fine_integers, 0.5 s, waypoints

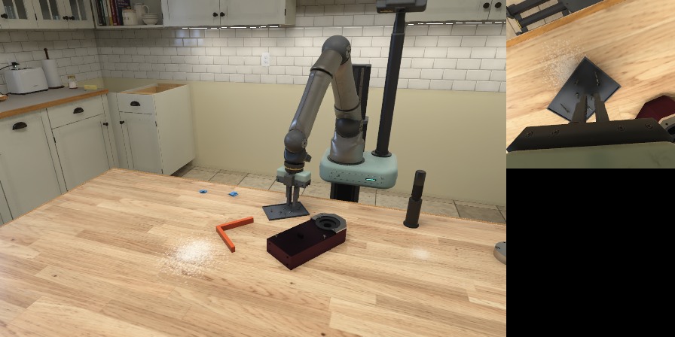R 482 -142 39, 6 -1 -100, 23 97 0, 13. Base. Camera 1518 95 608, -87 -32 -38, -34 94 -2
48240,-14172,3912,3529,30628,-89,1300,0,0,0

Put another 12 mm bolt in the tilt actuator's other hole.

48268,-13813,2585,6187,30126,-177,1300,0,-7,0
